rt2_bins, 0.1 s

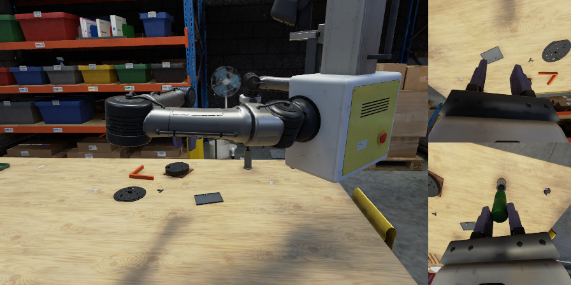R 567 -152 292, 16 -6 -98, -34 -94 0, 30. L 380 330 282, 0 0 -100, 87 50 0, 46. Base. Camera -418 776 583, 77 -56 -31, -59 -81 -3

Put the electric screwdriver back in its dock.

0 128 128 118 128 128 128 200 128 128 128 128 128 128 129 128 128 128
